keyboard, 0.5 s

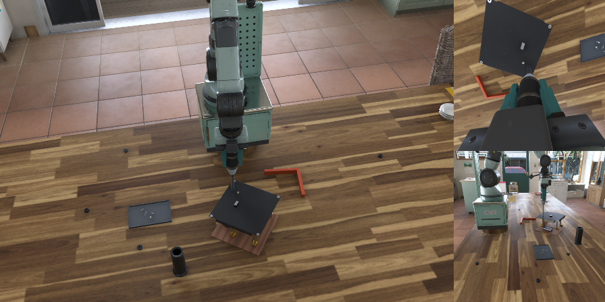R -13 956 933, 0 100 0, -100 0 -6, 37. Camera 1213, -2 70 71, 100 3 0

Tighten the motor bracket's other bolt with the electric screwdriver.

> d16 r34 s8 x36
